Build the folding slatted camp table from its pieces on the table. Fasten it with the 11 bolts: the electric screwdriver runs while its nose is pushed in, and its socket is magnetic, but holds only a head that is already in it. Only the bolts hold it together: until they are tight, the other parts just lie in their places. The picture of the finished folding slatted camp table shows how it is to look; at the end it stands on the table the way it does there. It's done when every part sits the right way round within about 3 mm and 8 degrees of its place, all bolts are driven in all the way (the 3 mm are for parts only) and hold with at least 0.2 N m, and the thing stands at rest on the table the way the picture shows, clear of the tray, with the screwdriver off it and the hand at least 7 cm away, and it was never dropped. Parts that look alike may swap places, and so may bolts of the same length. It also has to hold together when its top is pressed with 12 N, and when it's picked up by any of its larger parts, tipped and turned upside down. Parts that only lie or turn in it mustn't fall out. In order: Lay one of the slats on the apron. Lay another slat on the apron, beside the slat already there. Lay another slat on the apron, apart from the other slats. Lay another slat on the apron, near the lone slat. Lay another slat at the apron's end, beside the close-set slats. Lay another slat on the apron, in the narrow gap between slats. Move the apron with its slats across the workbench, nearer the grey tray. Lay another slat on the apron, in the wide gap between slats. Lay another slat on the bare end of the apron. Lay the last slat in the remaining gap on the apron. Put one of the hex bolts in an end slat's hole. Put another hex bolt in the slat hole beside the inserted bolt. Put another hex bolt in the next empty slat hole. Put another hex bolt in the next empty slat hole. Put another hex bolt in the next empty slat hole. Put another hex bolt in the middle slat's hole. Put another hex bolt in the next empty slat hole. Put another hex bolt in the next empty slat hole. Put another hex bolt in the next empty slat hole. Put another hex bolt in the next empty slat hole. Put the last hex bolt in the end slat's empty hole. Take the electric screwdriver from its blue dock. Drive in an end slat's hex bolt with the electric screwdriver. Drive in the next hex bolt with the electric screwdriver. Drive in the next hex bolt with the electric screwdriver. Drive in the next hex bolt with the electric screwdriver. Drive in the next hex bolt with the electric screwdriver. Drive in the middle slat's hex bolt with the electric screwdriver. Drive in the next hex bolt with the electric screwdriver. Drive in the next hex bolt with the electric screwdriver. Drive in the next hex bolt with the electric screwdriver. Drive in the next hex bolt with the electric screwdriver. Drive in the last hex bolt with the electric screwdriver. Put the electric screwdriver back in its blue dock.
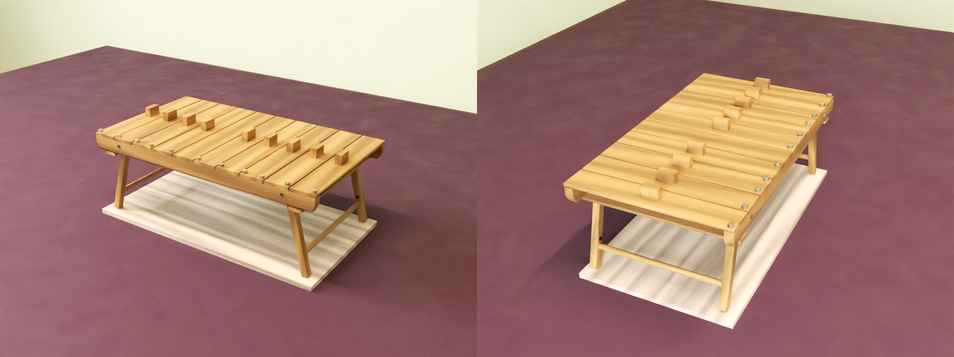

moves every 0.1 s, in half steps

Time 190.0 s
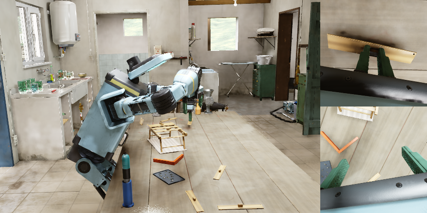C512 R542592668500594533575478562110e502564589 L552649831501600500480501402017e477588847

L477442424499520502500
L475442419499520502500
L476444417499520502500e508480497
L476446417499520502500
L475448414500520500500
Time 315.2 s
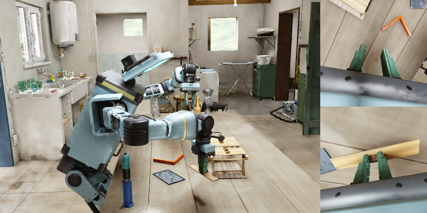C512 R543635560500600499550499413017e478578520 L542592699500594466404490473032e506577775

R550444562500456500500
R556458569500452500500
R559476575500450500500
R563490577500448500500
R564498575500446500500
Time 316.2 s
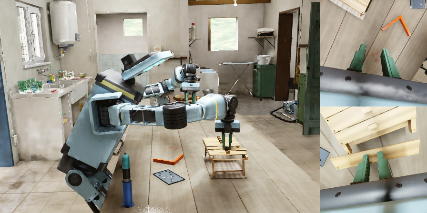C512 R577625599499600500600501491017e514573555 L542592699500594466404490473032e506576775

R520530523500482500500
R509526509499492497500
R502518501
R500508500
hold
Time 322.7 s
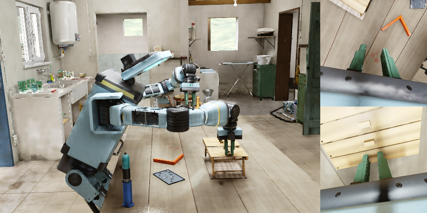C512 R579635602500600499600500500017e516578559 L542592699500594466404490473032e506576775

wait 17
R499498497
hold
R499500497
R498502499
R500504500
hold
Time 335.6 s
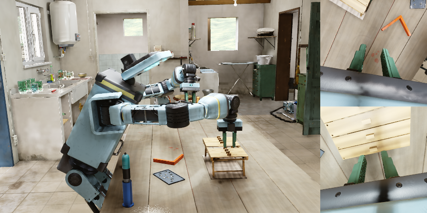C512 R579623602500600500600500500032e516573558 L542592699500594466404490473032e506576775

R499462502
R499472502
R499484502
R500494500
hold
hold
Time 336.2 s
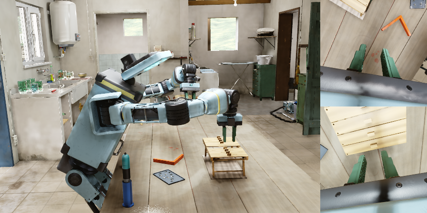C512 R579618602500600499600500500032e516570559 L542592699500594466404490473032e506576775

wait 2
B499502500
B497505500
R499500502 B496508500
B494510500
B493513500
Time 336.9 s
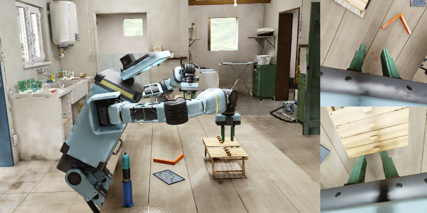C512 R577618605500600499600500500032e514570562 L540592702500594466404490473032e504576778

B492515500
B490518500
B489520500
B488522500
B486524500
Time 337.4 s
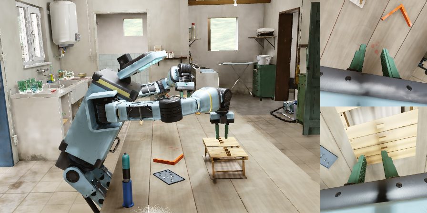C512 R572618615500600499600500500032e509570572 L534592712500594466404490473032e499576789

B485527499
B484529499
B483531500
B482532500
B482533500
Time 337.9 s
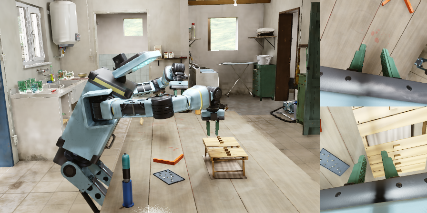C512 R563618632500600499600500500032e499570589 L526592728500594466404490473032e490576805

B481535500
B480536500
B479537499
B479538499
B479538500
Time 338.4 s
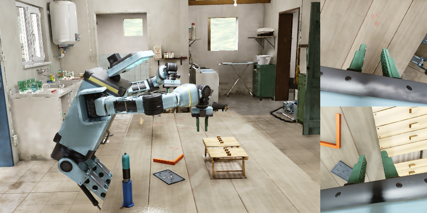C512 R552618652500600499600500500032e488570609 L514592748500594466404490473032e479576825

B478538500
B478539500
B478540500
B479539500
B479539500
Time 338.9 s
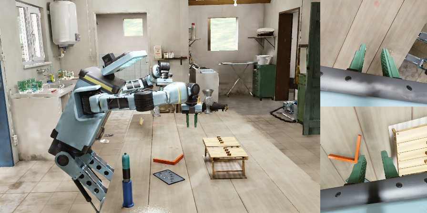C512 R540618674500600499600500500032e476570630 L503592770500594466404490473032e467576847

B479538499
B479537499
B479536500
B480536500
B481534500
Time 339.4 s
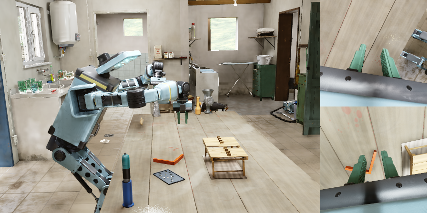C512 R528618694500600499600500500032e465570651 L491592791500594466404490473032e456576867

B482533500
B483532500
B484530499
B485527500
B485525500
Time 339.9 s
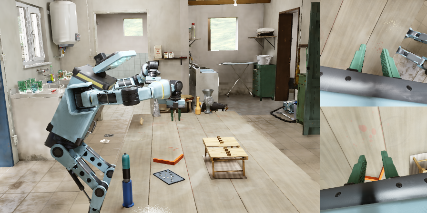C512 R519618711500600499600500500032e456570668 L482592808500594466404490473032e447576884

B486524500
B488522500
B490519500
B491516500
B492514499
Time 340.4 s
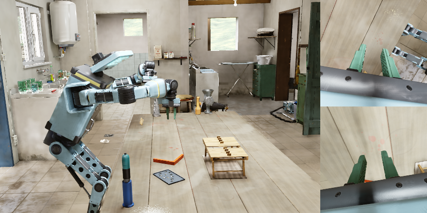C512 R513618723500600499600500500032e449570680 L476592819500594466404490473032e441576896

B494512500
B495509500
B496506500
B498503500
hold
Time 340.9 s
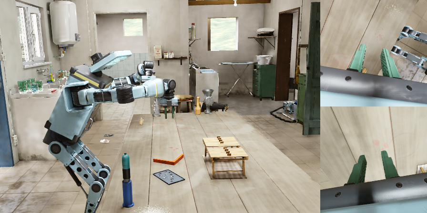C512 R510618727500600499600500500032e447570684 L473592824500594466404490473032e438576900

hold
hold
hold
hold
hold
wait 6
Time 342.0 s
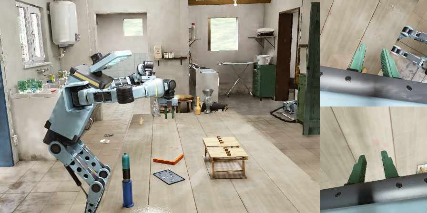C512 R510618727500600499600500500032e447570684 L473592823500594466404490473032e438576900

L497508507501502498500
L493518514504502497503
L485534531506504496500
L477550547509508495494
L472562558512510494500
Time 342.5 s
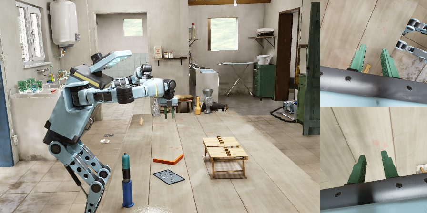C512 R510618727500600500600500500032e447570684 L470601832502596471403495478029e433579906

L471568564514510494495
L469568565514510494500
L469568565514510494500
L471568566514510494500
L471570566514512494496
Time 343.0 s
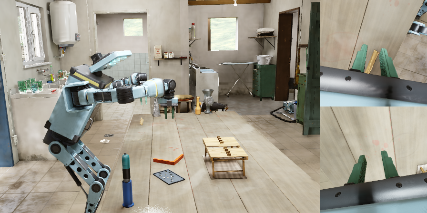C512 R510618727500600500600500500032e447570684 L462620850506599484401504487022e417585918

L471570566514512494500
L471570566514510494500
L472568567515510496500
L472570567515512496500
L476568555513510495500
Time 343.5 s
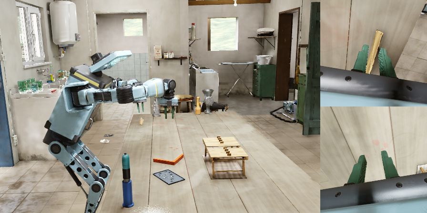C512 R510618727500600499600500500032e447570684 L454640868510599497401510499022e398586927

L480562541509506495503
L490546526505504498500
L495532511502502501495
L499516502
hold
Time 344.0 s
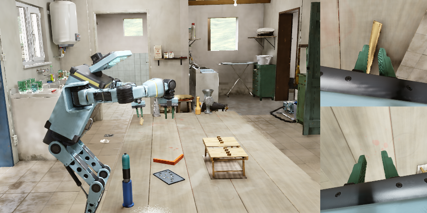C512 R510618727500600499600500500032e447570684 L452649873511599500401511502021e393586928

hold
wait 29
L500504500
L499514497
L498524495501498498500
L498530495
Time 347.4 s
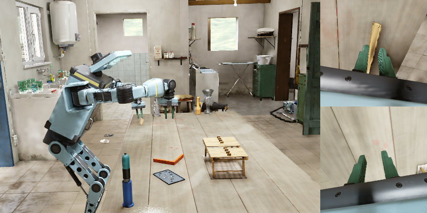C512 R510618727500600499600500500032e447570684 L452652872512599500401512501021e393587928

L497532496
L498528499
L500524500
L502520501
L503516499
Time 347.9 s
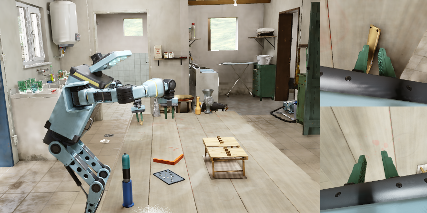C512 R510618727500600499600500500032e447570684 L452660872512599500401512501021e394589927

Le507498499
L500502500
hold
L500500500
L500502500500500500479
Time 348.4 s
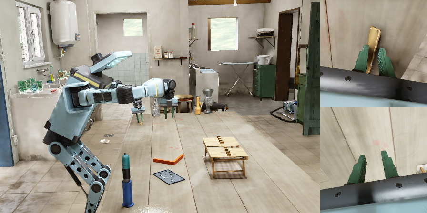C512 R510618727500600499600500500032e447571684 L452661872512599500401512501021e395589927

hold
L500500500
hold
hold
hold
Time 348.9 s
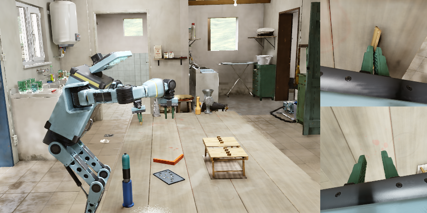C512 R510618727500600499600500500032e447571684 L453660872513599500401513501005e395589928

hold
hold
hold
hold
L493506501
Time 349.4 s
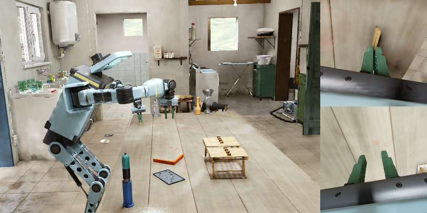C512 R510618727500600499600500500032e447571684 L453660872514599500401514501004e394589928

L494496499500498504500
R499498502500502500500 L494482499
R497496505502508501500 L503458495497494501500
R496494513505516504500 L511440486494486499500
R491488527509532509500 L525434467490472497500
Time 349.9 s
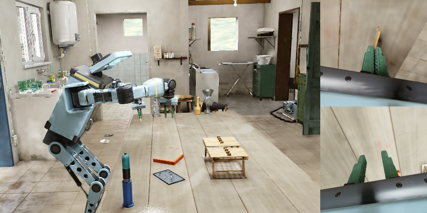C512 R510617729498600502599502490032e447571684 L454650869513599498401512492003e395587928

R490482540512546512500 L533436449484458497500
R489476546513552515500 L540440439479450497500
R486474547512556517500 L543444439477448498500
R486474547509556518500 L543446439476446499500
R487474545508556520500 L544448437474446499500
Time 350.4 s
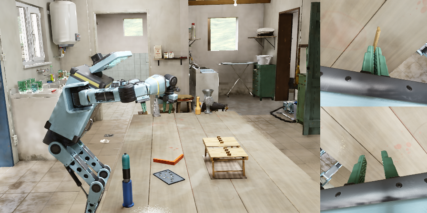C512 R506610741488598516580519443032e449570690 L465633853519597485417507444003e408589923

R486474547509556522500 L544448437473446500500e550498475
R487474545508556524500 L543450439474448503500
R487474545505554527500 L542450440473448505500
R487476545504554529504 L540452439472448507500
R486472547504552529500 L541450438470448508500
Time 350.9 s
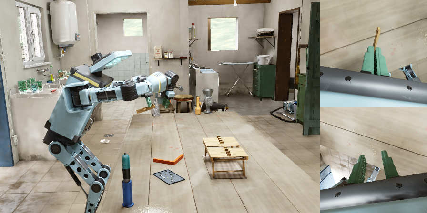C512 R503603754478592531534537414036e451568696 L476620835525593472455485412003e422589915

R486472547503552530500 L540450435470448508500
R486472547502552532497 L540448435471450510500
R486472547500550533500 L540450435470452512500
R486472547499548535500 L541448438467452513500
R486470547497548539500e503488521 L542446440467452513500
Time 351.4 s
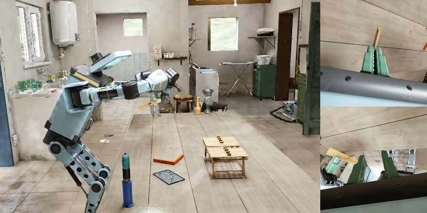C512 R499595767468583545477540411033e453567702 L487605817531586458502456410003e435589903

R487472545497546539500 L542444440468454516500e539486457
R487472545496546540500 L539444441467456517500
R486470547495544542500 L537450447471460515500
R487482545493542543500 L529468454475466515500
R488474543493540541500 L522470468480476510500
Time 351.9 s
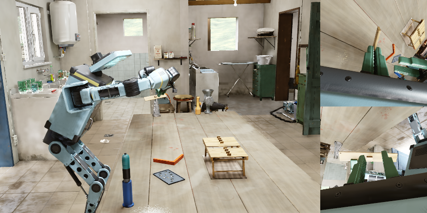C512 R496588780459572557431517430033e454564708 L496592803536578449540438433003e444586891

R488474539493534539500 L511480481488486506500
R490480531494526530500 L505490489495494502500
R495488520498516519500
R499496506500508509500
hold
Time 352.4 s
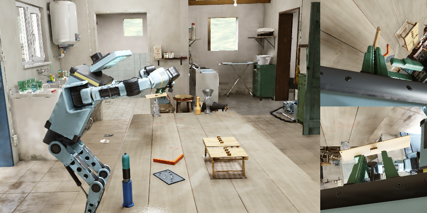C512 R494584786456565562418499443033e454564711 L497591801537577447544436437003e446585889

R500500500
hold
hold
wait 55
R496504505
R490510511
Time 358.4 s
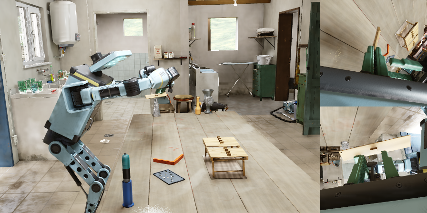C512 R494584786456565562418500443033e454564711 L497591801537577448544436437003e446585889

R487516518500498500500
R485520522
R485520522
R488516516
R491512514 L500500500
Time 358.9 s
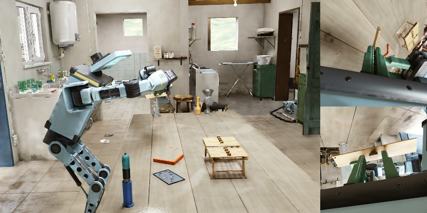C512 R490589792456565562418500442033e455567710 L497591801537577448544436437003e446585889

R493512510
R497508507
hold
hold
R500500500501500498467
